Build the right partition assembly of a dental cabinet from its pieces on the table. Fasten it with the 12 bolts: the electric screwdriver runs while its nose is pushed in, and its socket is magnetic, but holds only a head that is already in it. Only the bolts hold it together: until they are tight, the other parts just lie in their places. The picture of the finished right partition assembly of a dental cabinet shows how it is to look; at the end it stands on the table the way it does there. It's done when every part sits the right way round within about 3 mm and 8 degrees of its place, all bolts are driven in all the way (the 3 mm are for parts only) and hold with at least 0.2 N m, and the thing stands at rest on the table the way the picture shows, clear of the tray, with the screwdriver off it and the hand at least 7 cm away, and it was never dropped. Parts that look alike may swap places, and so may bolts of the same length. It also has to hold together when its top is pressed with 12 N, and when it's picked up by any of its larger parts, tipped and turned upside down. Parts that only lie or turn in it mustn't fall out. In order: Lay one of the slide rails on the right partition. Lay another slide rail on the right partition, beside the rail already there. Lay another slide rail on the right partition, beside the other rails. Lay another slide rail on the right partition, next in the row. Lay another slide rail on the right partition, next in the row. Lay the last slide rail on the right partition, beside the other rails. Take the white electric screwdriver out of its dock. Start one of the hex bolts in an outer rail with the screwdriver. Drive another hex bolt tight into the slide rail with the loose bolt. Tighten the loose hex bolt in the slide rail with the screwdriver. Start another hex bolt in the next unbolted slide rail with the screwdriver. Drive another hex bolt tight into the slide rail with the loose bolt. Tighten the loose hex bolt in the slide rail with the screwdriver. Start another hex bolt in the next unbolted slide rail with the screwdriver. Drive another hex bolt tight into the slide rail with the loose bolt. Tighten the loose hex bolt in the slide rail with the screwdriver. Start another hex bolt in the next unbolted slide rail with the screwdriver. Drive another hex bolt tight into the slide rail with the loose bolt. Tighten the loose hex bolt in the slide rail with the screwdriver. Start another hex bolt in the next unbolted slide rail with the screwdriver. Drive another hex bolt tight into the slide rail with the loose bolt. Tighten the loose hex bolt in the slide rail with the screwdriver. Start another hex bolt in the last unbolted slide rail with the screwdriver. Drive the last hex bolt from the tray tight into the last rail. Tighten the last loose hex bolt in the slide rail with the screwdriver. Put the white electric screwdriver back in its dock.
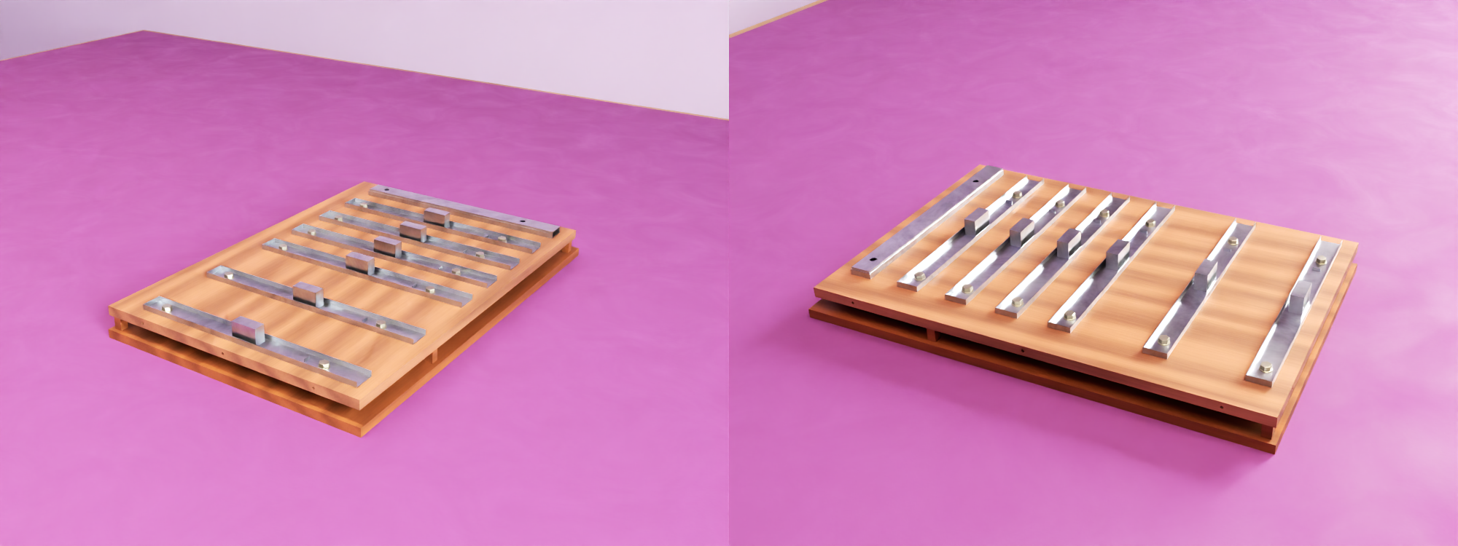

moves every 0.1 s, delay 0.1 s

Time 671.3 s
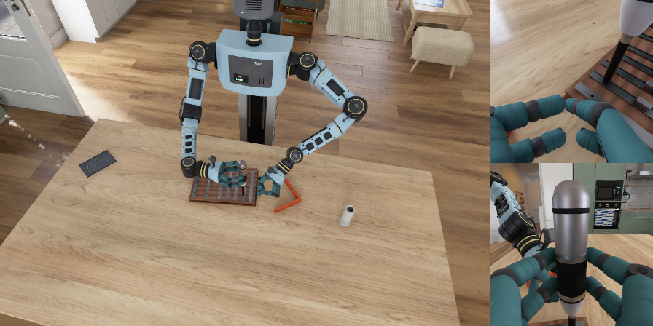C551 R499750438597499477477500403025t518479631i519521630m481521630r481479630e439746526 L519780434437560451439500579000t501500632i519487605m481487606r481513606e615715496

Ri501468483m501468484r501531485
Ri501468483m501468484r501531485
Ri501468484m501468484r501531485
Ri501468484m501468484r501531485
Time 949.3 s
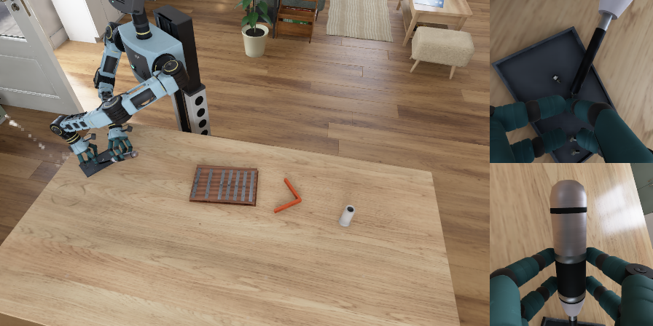C551 R361775486521560423463432436026t518478631i519520631m481521631r481479631e317752597 L324789490536591482520474406000t501499632i519487605m481487606r481513606e374712493

R498500501
R497500501 Lt499499499
R497500500
R496500500
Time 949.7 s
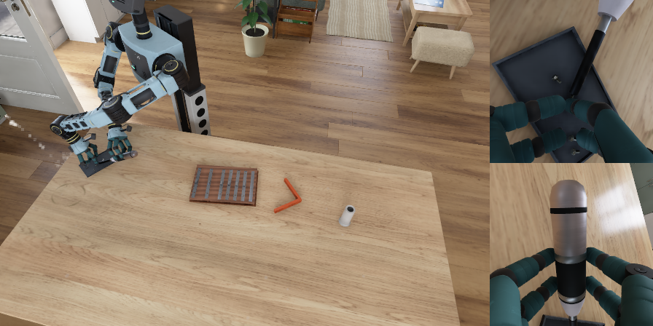C551 R360775486522560423463432436026t518478631i519520631m481521631r481479631e316752597 L324789490536591482520473406000t501499632i519487605m481487606r481513606e374712493

hold
hold
hold
R499499500
R501497500 L501503501
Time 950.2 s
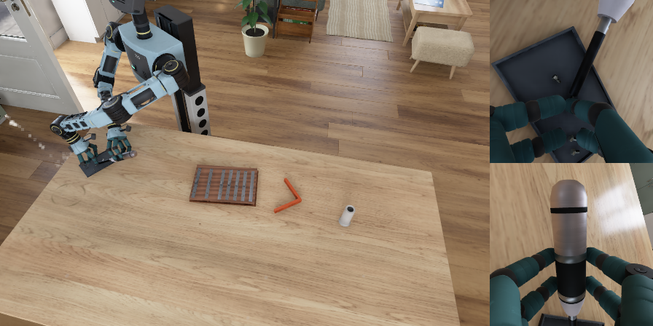C551 R360775486522560423463432436026t518478631i519520631m481521631r481479631e316752597 L324789490536591482520473406000t501499632i519487605m481487606r481513606e373712494

R502495500 L500497501t499499499
R503492500 L500493501
R505489501 L500492501
R506487501 L501493501t500501500
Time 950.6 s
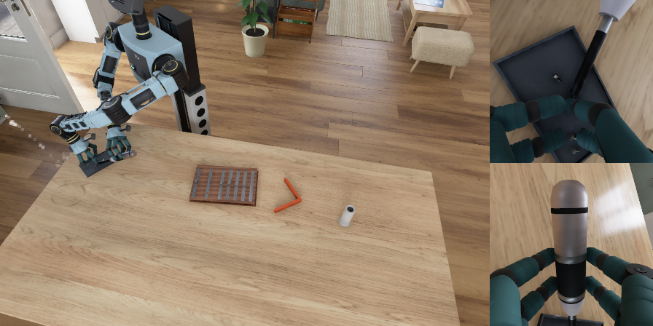C551 R360774486522560423462433436026t518478631i519520631m481521631r481479631e316752597 L323789490536592482520474406000t501498632i519487605m481487606r481513606e374712493

hold
hold
hold
hold
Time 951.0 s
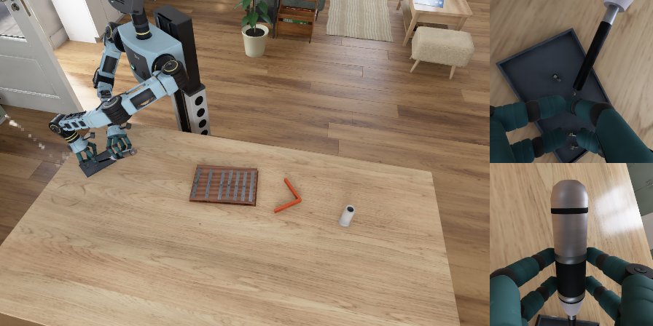C551 R361771486522560423462433436026t518478631i519520631m481521631r481479631e316752596 L323787490536592482520474406000t501499632i519487605m481487606r481513606e374711492

hold
hold
hold
hold
R501499501
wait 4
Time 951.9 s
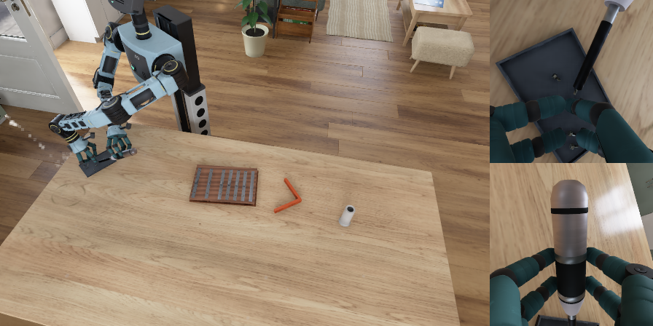C551 R361771486522560423462433436026t518478631i519520631m481521631r481479631e316752596 L323787490536592482520474406000t501499632i519487605m481487606r481513606e374711492

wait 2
Rr499532484
Ri499469484m499467483r499532484
Ri499469484m499467483r499532484
Ri499469484m499467483r499532484
Ri499469484m499467483r499532484
Ri499469484m499467483r499532484
Ri499469484m499467483r499532484
Ri499469484m499467483r499532484
Ri499469484m499467483r499532484
Ri499469484m499467483r499532484
Ri499469484m499467483r499532484
Ri499469484m499467483r499532484
Ri499469484m499467483r499532484
Ri499469484m499467483r499532484
Ri499469484m499467483r499532484
Ri499469484m499467483r499532484
Ri499469484m499467483r499532484
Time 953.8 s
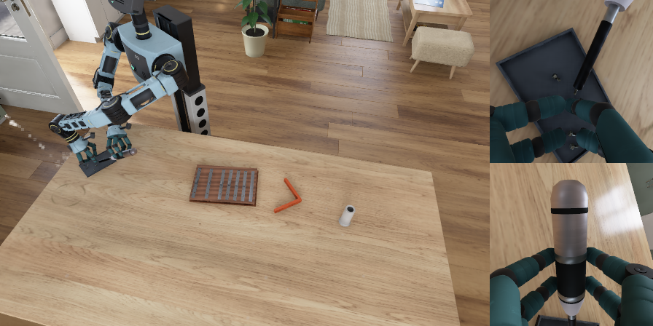C551 R361771486522560423462433436026t518478631i519520631m481521631r481479631e316752596 L323787490536592482520474406000t501499632i519487605m481487606r481513606e374711492

Ri499469484m499467483r499532484
Ri499469484m499467483r499532484
Ri499469484m499467483r499532484
Ri499469484m499467483r499532484
Ri499469484m499467483r499532484
Ri499469484m499467483r499532484
Ri499469484m499467483r499532484
Ri499469484m499467483r499532484
Ri499469484m499467483r499532484
Ri499469484m499467483r499532484
Ri499469484m499467483r499532484
Ri499469484m499467483r499532484
Ri499469484m499467483r499532484
Ri499469484m499467483r499532484
Ri499469484m499467483r499532484
Ri499469484m499467483r499532484
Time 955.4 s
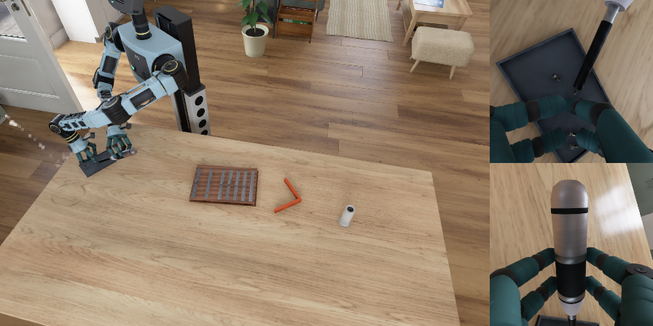C551 R361771486522560423462433436026t518478631i519520631m481521631r481479631e316752596 L323787490536592482520474406000t501499632i519487605m481487606r481513606e374711492

Ri499469484m499467483r499532484
Ri499469484m499467483r499532484
Ri499469484m499467483r499532484
Ri499469484m499467483r499532484
Ri499469484m499467483r499532484
Ri499469484m499467483r499532484
Ri499469484m499467483r499532484
R501498501i499469484m499467483r499532484
R500494501i499469484m499467483r499532484e496500497 L501494500
R500490502500502500500i499469484m499467483r499532484 L502488500e500492496
R496488506500508500500i499469484m499467483r499532484 L503479495
R491487511500515500500i499469484m499467483r499532484 L505470489
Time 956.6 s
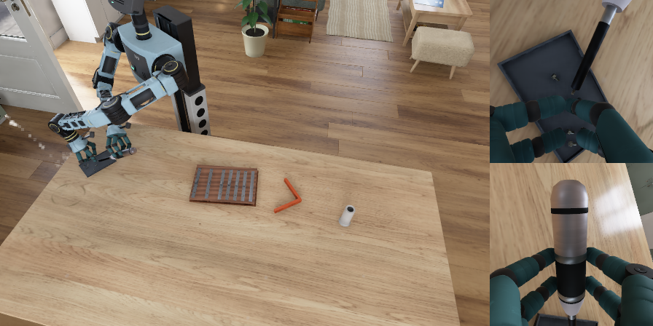C551 R361770486521560423461433437026t518478631i519520631m481521631r481479631e316752596 L323785490536592482520474405000t501499632i519487605m481487606r481513606e374710491

R481489520500523500500i499469484m499467483r499532484e512514517 L509461479
R471490527500530500500i499469484m499467483r499532484 L513455470e515475474
R463491533500533500500i499469484m499467483r499532484e515515527 L516453461
R458491537499534500500t501521491i499469484m499467483r499532484 L518455455500499499500
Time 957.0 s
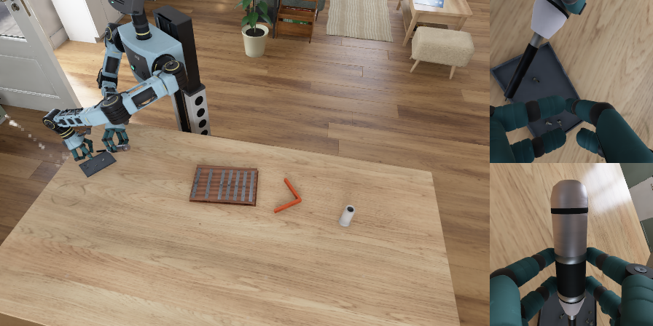C551 R353766492501561420446433449026t518478631i519520631m481521631r481479631e319755601 L326773482535592482520474405000t501499632i519487605m481487606r481513606e378703484

R456492539500534501500i499469484m499467483r499532484 L519460452e520478478
R455493540500533501500i499469484m499467483r499532484 L520464449
R455494540500532501500i499468484m499467483r499532484e509504522 L521468447
R455495540500532501500t500520492i499468484m499467483r499532484 L521472447
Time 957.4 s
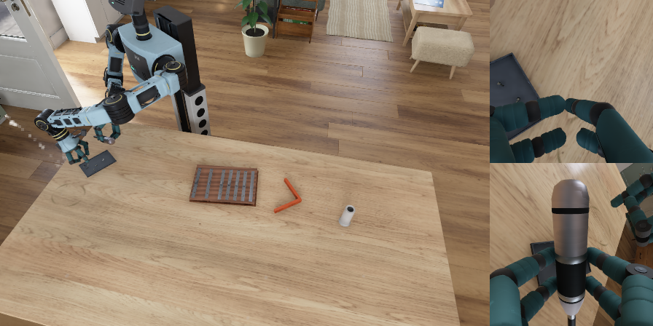C551 R338764505472560425431433472026t519479630i519521631m481521631r481479631e324759610 L332759466536592483521474406000t501499632i519487605m481487606r481513606e385695476

R455495540500533501500i499468484m499467483r499532484 L519479453
R454496539500534501500i499468484m499467483r499532484e508502512 L515485462
R456497537500535501500i499468484m499467483r499532484 L510492476
R460497534500536501500i499468484m499467483r499532484
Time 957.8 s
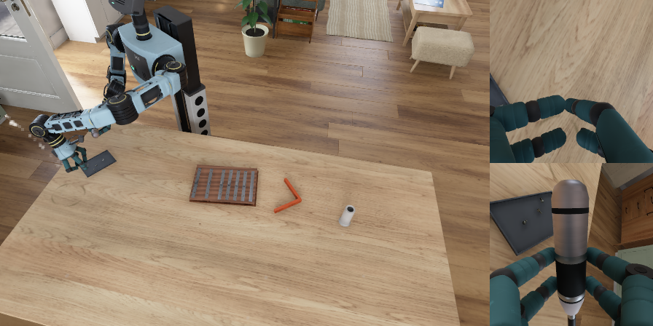C551 R322763517447560441426433499026t519479630i519521631m481521631r481479631e326759617 L337753451536592483521475406000t501499632i519487605m481487606r481513606e391692471

R469497527500532500500i499468484m499467483r499532484
R479498520500526500500i499468484m499467483r499532484 L502499500
R489498511500516501500i499468484m499467483r499532484
R496499506i499468484m499467483r499532484
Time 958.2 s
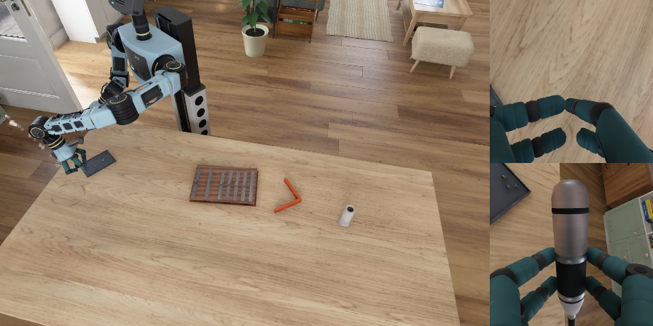C551 R311762526430560462430433524026t519479630i519521631m481521631r481479631e330761616 L338752449536592483521474406000t501499632i519487605m481487606r481513606e391691471

Ri499468484m499467483r499532484
Ri499468484m499467483r499532484
Ri499468484m499467483r499532484
Ri499468484m499467483r499532484
Ri499468484m499467483r499532484
